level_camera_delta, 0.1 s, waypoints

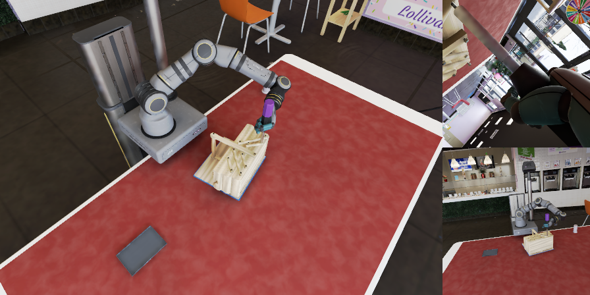R 122 681 620, -88 11 -46, 47 8 -88, 0, tips 31 55 85, 16 29 61, 5 28 61. Base. Camera 946, 1 79 61, 100 -1 0

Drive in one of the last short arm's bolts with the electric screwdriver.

R498499498502500499500t498506496i501508480m500510487 B501499500
